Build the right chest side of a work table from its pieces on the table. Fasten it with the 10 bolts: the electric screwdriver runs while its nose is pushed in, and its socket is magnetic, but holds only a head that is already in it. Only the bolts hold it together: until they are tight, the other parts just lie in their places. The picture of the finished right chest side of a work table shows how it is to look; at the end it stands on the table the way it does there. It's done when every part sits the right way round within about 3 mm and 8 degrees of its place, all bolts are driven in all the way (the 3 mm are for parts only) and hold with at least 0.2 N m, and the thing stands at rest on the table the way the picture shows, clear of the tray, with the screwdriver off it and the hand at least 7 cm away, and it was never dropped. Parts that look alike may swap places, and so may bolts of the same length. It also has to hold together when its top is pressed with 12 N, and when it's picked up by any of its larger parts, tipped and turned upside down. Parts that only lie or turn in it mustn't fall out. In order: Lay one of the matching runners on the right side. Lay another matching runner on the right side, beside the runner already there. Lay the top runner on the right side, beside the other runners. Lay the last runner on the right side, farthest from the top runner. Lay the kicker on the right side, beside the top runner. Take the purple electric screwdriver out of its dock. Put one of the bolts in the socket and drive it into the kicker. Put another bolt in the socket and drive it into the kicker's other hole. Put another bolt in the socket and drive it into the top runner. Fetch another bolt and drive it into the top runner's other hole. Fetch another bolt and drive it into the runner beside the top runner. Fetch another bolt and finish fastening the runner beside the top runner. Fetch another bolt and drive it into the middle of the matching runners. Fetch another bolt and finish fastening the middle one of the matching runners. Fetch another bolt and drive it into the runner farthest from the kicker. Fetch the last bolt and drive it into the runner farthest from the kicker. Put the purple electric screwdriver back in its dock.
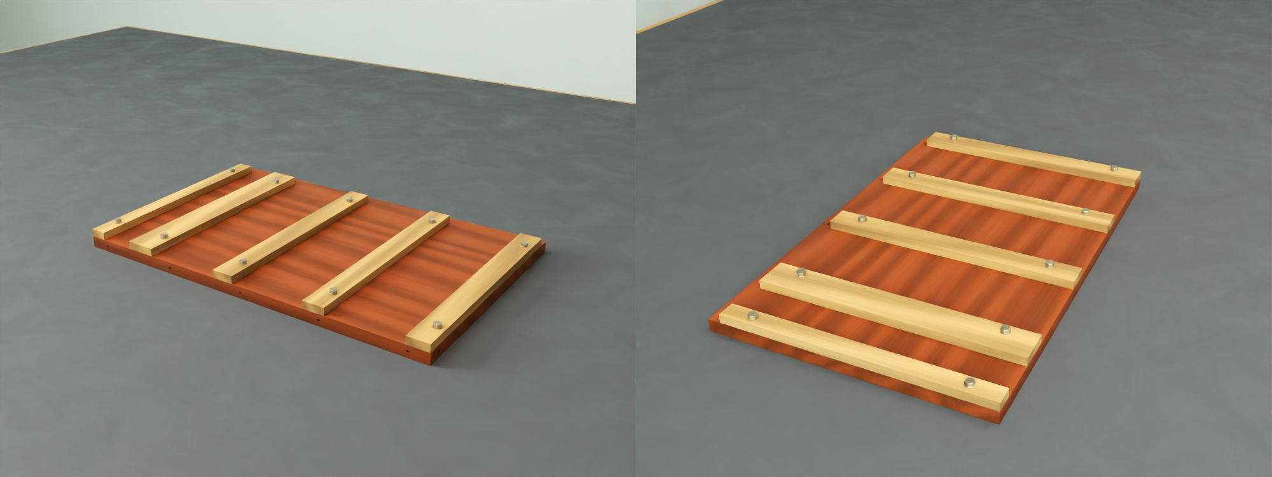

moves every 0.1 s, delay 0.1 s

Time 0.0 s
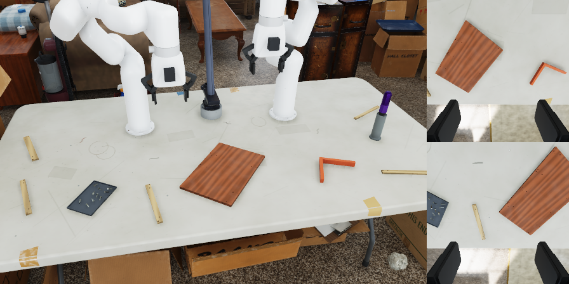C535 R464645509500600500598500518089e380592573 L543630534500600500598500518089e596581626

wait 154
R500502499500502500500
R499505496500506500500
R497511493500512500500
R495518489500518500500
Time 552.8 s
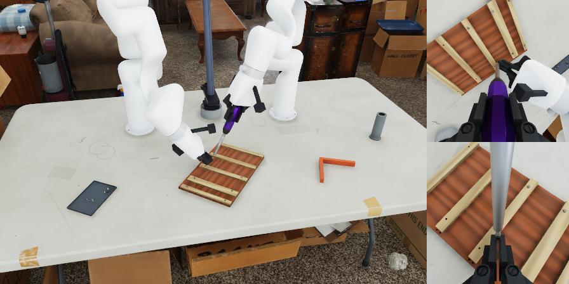C535 R493704510560579511518500402002e427583571 L514663514464593492421465449027e575580614

R500499500 L499503500
L499501500
L499500500
L499500500
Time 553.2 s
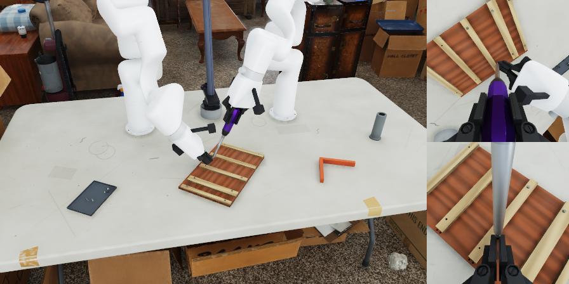C535 R493704510560579511518500402002e427583571 L513664513464593492421465449027e575580613

L499501500
L499501500
L500501500
L500501499
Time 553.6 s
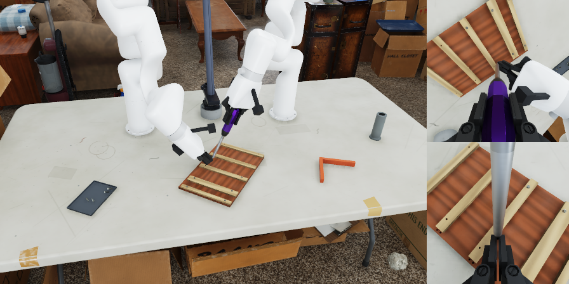C535 R493704510560579511518500402002e427583571 L513665513464593492421465449027e575580613

hold
L499501499
L499501500
R500499500 L500499500
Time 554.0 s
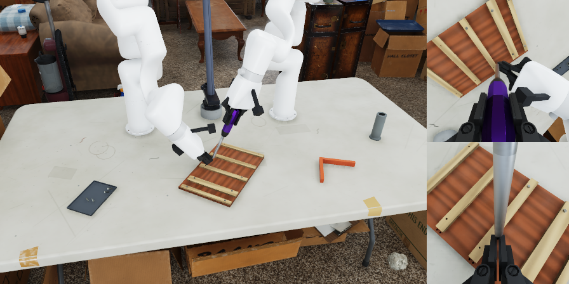C535 R493704510560579511518500402002e427583571 L513665513464593492421465449027e575580612

hold
hold
hold
hold
hold
R500500500
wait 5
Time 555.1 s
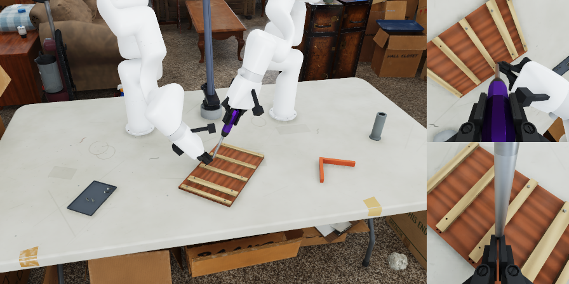C535 R493704510560579511518500402002e427583571 L513665513464593492421465449027e575580612

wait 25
L500500501498505500500
L500500501495512500500
L499500501493517499500
L499500501493518499500
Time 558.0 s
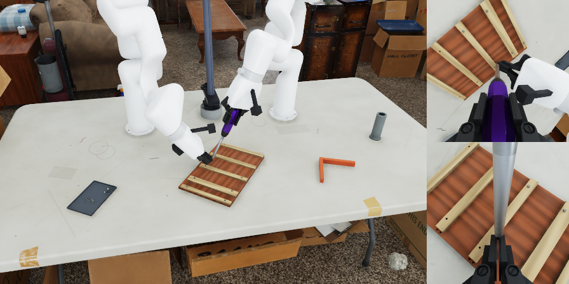C535 R493704510560579511518500402002e427583571 L513665513463593491415463464027e575580613

L499500501493518499500
L500501500493518499500
L500500500492518498500
L500501500493518498500
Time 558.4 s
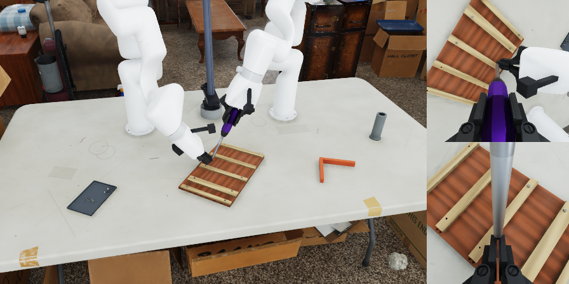C535 R493704510560579511518500402002e427583571 L513665513463592491408462493027e575580613

L500500500493517499500
L500500500493518499500
L500500500495512499500
L500499500498505500500
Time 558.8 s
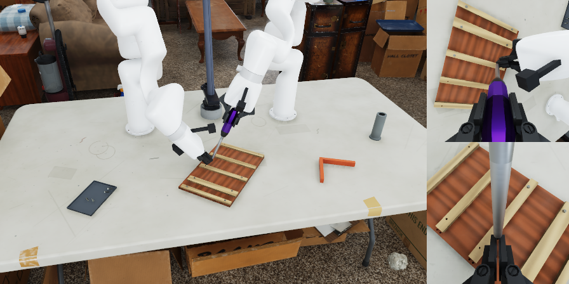C535 R493704510560579511518500402002e427583571 L513665514463592491408464517027e575580613

hold
L500499500500500500500
hold
hold
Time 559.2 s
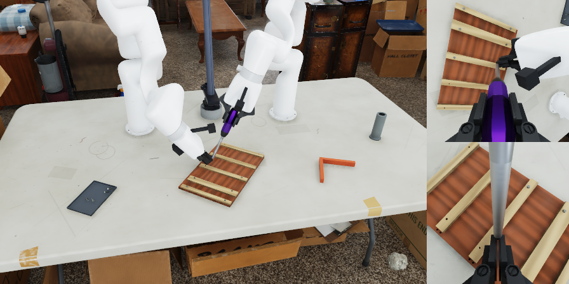C535 R493704510560579511518500402002e427583571 L513665513462592491409464519027e575580613

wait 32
R500501500500500500504
hold
R500500500
hold
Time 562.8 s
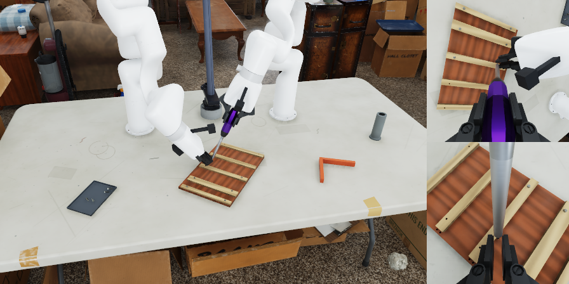C535 R493704510560579511518500402010e427583571 L513665513462592491409465519027e575580613

hold
hold
R499498500 L500498501
R495493499 L498494502501498498500
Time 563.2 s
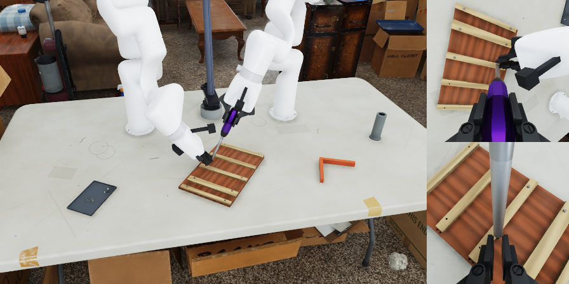C535 R493704510560579511518500402010e427583571 L513665513462592491409465519027e575580613

R488488497501501502503 L492491503502495495500
R476483494504504505503 L480494505504491491500
R465482491506507508503 L470501507506487487500
R456487487509511511503 L464506508507485484500
